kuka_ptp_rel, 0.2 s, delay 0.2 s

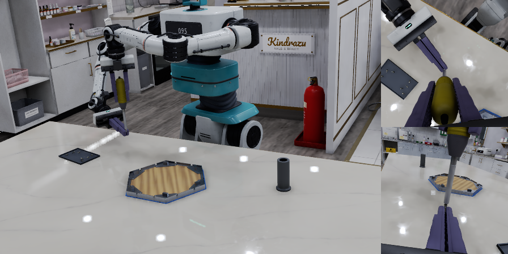R joints 46 65 -94 93 0 45 -136, 383 -142 69, 17 96 -23, 98 -17 0, 2. L joints 88 -10 -81 77 87 -99 140, 385 -130 216, 0 0 -100, -79 61 0, 34. Torso joints 372. Base. Camera 1464 1359 721, -66 -68 -34, -70 71 -7

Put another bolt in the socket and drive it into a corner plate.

R: GRIP(0.2)
L: PTP_REL {A1 -0.46, A2 0.24, A3 -0.34, A4 0.21, A5 -0.35, A6 0.36, A7 -0.07}
L: GRIP(23.9)
